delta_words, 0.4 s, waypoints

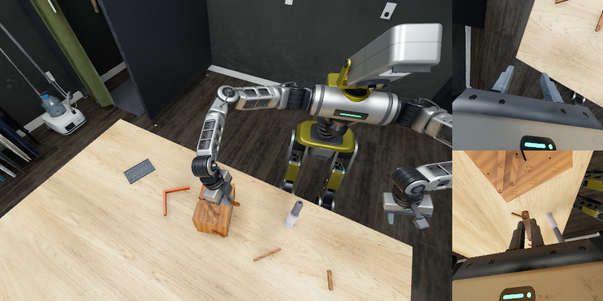R -18 740 356, 33 94 -9, 42 -6 91, 13. L 552 718 264, 37 91 -20, -86 41 30, 56. Base. Camera 1000, -3 78 62, 100 3 0

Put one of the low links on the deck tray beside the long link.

R left 79 down 43 away 2 tipaway 9 cw 23 tipleft 13 close 13 L right 10 down 6 near 5 tipaway 1 cw 4 tipright 8 B500500500
